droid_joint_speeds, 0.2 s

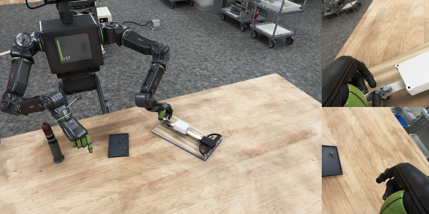R joints 53 22 -45 90 41 -77 15, 577 -72 101, 3 0 -100, 86 50 2, 57, tips 15 -2 125, 15 96 126, 6 43 74, -10 41 66, -22 39 59. L joints 83 38 -106 80 68 -106 173, 502 360 32, 18 18 -97, 57 -82 -5, 4, tips 18 -33 107, 18 -61 108, 7 -43 74, -10 -41 63, -22 -40 58. Torso joints 360. Base. Camera 1400 -60 907, -72 31 -62, 38 92 1

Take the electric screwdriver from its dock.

[0.00, 0.00, 0.00, 0.00, 0.00, 0.00, 0.00, 0.40, 0.000, 0.000, 0.000, 0.000, 0.000, 0.000, 0.000, 0.000, 0.000, 0.000, 0.000, 0.000, 0.000, 0.000, 0.000, 0.13, 0.07, 0.07, 0.13, 0.05, -0.16, -0.03, 0.96, 0.000, 0.000, 0.000, 0.000, 0.000, 0.000, 0.000, 0.000, 0.000, 0.000, 0.000, 0.000, 0.000, 0.000, 0.000, 0.000, 0.000, 0.000, 0.00]
